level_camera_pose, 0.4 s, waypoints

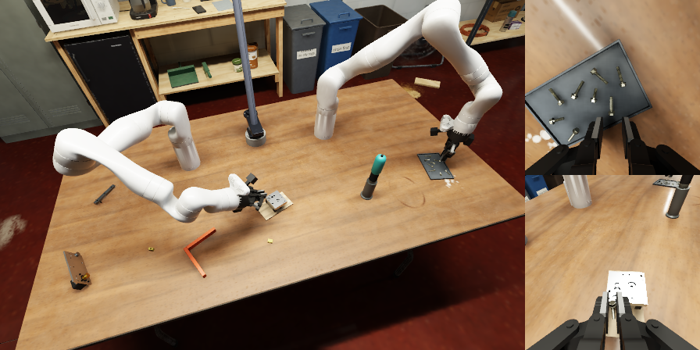R -52 814 601, 60 59 53, 63 6 -78, 8. L 729 873 824, 0 100 0, 46 0 89, 22. Camera 923, -4 76 65, 100 5 0
R487704400560559553563506422008 L682718456500600500546500589022

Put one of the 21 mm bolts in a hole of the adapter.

R491705401570521568568508427000
